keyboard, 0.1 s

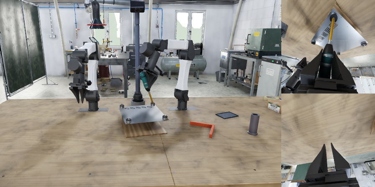R -327 363 1132, -1 93 -37, 100 0 -4, 18. L 42 297 1212, -38 87 -31, 63 0 -78, 33. Camera 502, 0 27 96, 100 0 0

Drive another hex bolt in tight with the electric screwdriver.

L> a1 r1 s1 x10
